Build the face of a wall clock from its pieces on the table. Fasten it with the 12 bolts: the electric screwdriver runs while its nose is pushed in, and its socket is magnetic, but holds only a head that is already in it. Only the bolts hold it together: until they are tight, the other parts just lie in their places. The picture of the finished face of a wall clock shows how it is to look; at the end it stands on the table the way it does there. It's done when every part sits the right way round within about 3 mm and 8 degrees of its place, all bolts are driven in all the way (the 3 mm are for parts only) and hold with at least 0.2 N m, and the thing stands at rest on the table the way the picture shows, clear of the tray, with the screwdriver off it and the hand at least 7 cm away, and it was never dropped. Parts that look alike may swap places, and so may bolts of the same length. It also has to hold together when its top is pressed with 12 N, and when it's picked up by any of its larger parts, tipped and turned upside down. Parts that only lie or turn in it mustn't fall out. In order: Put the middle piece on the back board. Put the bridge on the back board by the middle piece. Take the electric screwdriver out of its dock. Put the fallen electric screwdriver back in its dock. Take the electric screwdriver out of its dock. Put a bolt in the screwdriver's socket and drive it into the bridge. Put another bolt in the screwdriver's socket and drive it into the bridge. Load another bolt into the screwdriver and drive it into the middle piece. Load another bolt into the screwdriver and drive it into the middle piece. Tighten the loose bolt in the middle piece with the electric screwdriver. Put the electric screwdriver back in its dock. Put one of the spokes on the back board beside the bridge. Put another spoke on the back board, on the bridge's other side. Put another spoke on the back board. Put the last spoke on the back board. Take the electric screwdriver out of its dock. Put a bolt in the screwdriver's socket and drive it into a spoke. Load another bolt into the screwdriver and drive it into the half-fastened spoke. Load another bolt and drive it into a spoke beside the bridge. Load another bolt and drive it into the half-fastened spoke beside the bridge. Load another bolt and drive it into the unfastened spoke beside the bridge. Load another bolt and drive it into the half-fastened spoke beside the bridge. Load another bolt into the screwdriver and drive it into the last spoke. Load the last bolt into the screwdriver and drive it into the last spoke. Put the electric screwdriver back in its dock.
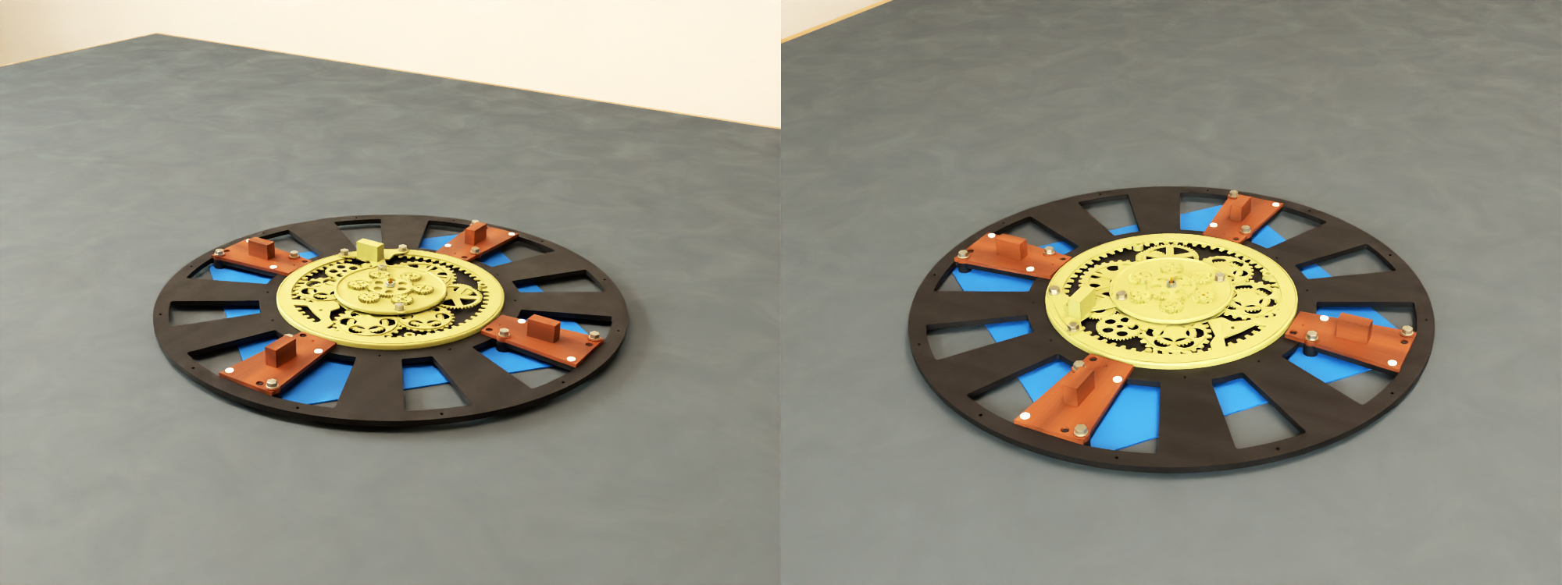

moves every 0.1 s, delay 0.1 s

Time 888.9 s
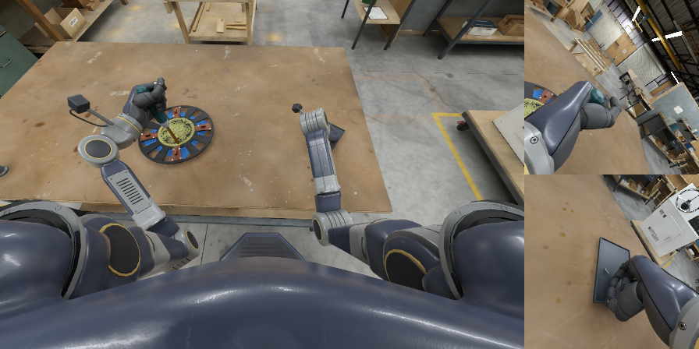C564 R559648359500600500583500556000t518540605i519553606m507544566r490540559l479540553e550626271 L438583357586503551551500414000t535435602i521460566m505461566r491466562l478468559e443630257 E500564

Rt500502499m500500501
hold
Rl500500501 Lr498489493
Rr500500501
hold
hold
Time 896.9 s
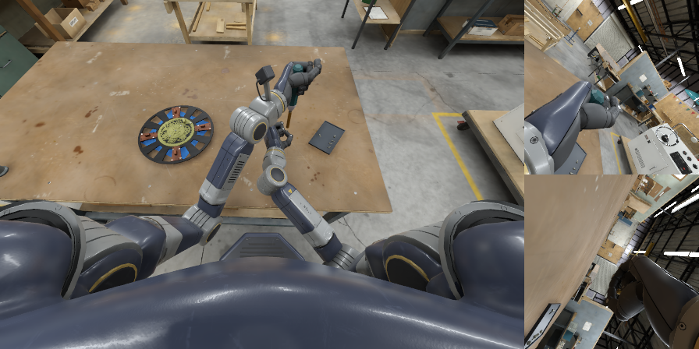C564 R523623354571521567431500573000t517541606i519553608m506545562r490543556l478542551e555630246 L538571356598501518518508402000t535435602i520459566m505461566r491466562l478468559e458625273 E500564

hold
hold
hold
hold
hold
hold
Ll500490491
hold
hold
Li501494490
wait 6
Lm499494490
R500499501500498500500
R500497503500495500500t504515491
R501497504500494500500 Lm500494490
R501497504500493500500
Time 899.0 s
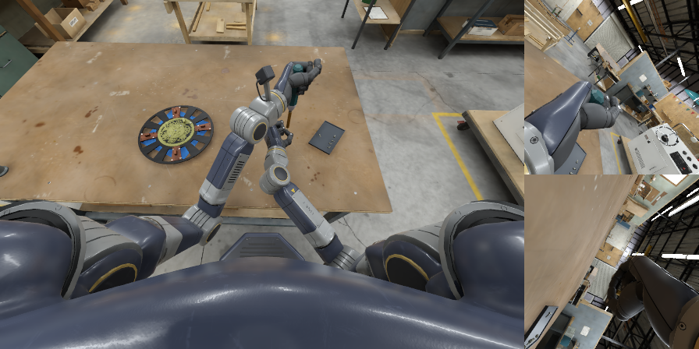C564 R523622355568521570428500569000t518541606i519553608m506545562r490543556l478542551e555630245 L538571356598501518518508402000t535435602i520459566m505461566r491466562l478468559e458625273 E500564

R501497503500495500500
Ri503486489
hold
hold
hold
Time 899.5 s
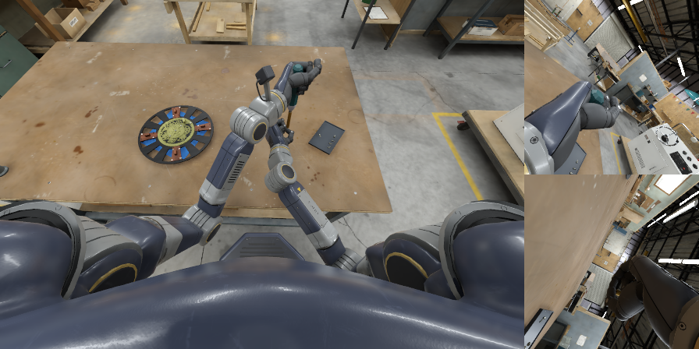C564 R523621357564521574424500565000t518541607i519553608m506545562r490543556l478542551e555630243 L538571356598501518518508402000t535435602i520459566m505461566r491466562l478468559e458625273 E500564

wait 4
Lm500494490
hold
R499498498
R499497497
hold
R500498498500499500500
R500498497500498500500
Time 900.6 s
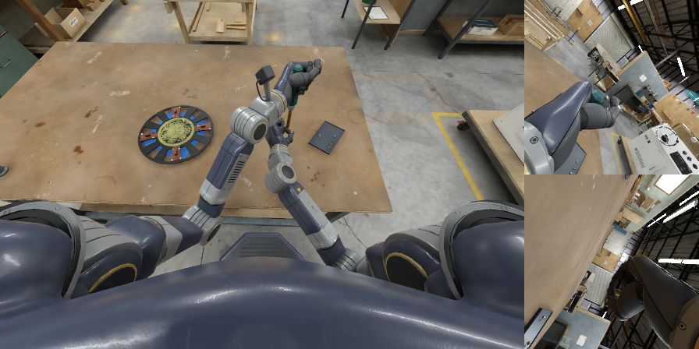C564 R523621356564521574424500565000t518541607i519553608m506545562r490543556l478542551e555630243 L538571356598501518518508402000t535435602i520459566m505461566r491466562l478468559e458625273 E500564

R500498498500496500500 Li501494491
R500498499500494500500
R500498499500492500500
R501498499500490500500
R500499499500497500500
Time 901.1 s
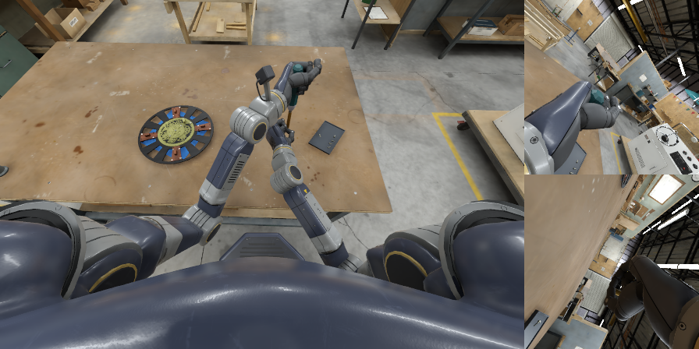C564 R523620356557521579419500558000t519541607i519553608m506545562r490543556l478542551e556630239 L538571356598501518518508402000t535435602i521459566m505461566r491466562l478468559e458625273 E500564

R499499499501508500500
R498500500501515500500 Ll499491490
R498499500500518500500
R499498499500509500500
R500499498500496500500
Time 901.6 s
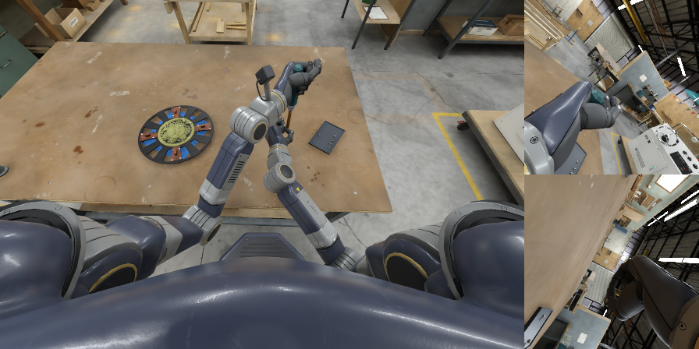C564 R523620356568521571428500569000t519541607i519553608m506545562r490543556l478542551e555630246 L538571356598501518518508402000t535435602i521459566m505461566r491466562l477468559e458625273 E500564

R501499498500493500500t501514490 L501498498
R501499498501496500500 Ll500490491
hold
hold
hold
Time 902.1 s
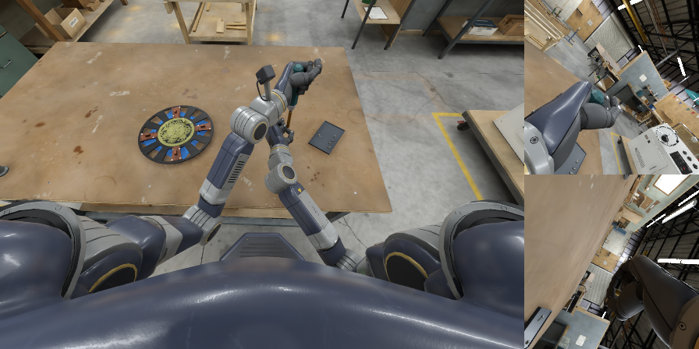C564 R523620356564521574424500565000t519541607i519553608m506545562r490543556l478542551e555630243 L539571356598501518518508402000t535435602i521459566m505461566r491466562l478468559e458625274 E500564

hold
hold
Li500494490
R499501499500499500500
R500502499500498500500
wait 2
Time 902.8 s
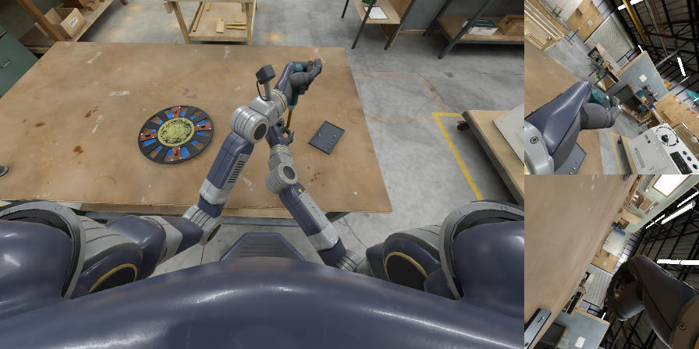C564 R523621356563521575423500564000t519541607i519553608m506545562r490543556l478542551e556630242 L539571356598501518518508402000t535435602i520459566m505461566r491466562l478468559e458625273 E500564

R499499499
hold
Li501494490
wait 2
R500501499
R500503499500501500500
R500504498499504500500
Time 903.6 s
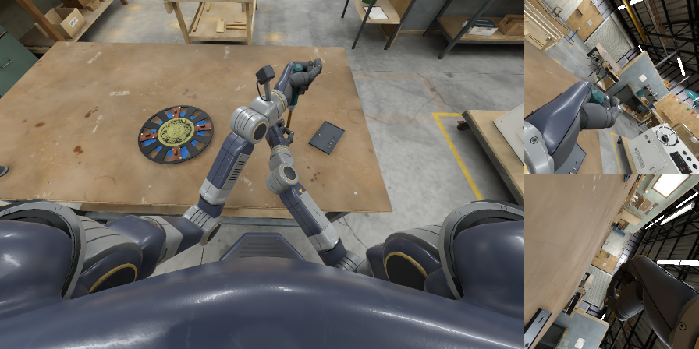C564 R523621356563521575423500564000t519541607i519553608m506545562r490543556l478542551e556630242 L539571356598501518518508402000t535435602i520459566m505461566r491466562l478468559e458625273 E500564

R499503496500506500500
R499502495500508500500
R500501496500508500500
hold
R500500498
